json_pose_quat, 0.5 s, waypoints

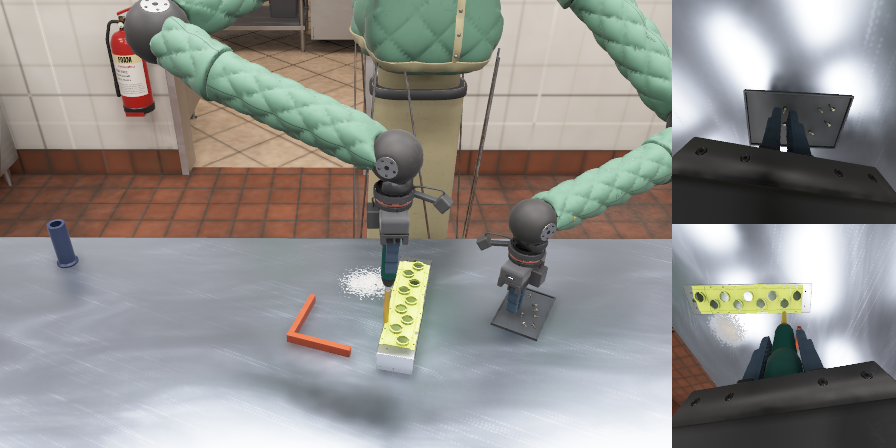R 748 -137 211, 0 0 -100, 100 -1 0, 34. L 660 135 27, 0 0 -100, -76 65 0, 10. Base. Camera 1618 -223 877, -83 -1 -56, -1 100 0
{"right": {"position": [0.748, -0.137, 0.211], "rotation": [0.000, -0.710, -0.704, -0.003], "gripper": 0.034}, "left": {"position": [0.660, 0.135, 0.027], "rotation": [0.000, 0.421, -0.907, 0.002], "gripper": 0.010}, "base": [0.000, 0.000, 0.000]}

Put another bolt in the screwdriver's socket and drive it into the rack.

{"right": {"position": [0.751, -0.137, 0.203], "gripper": 0.000}, "left": {"position": [0.659, 0.135, 0.015], "rotation": [-0.003, 0.413, -0.911, 0.003], "gripper": 0.013}}
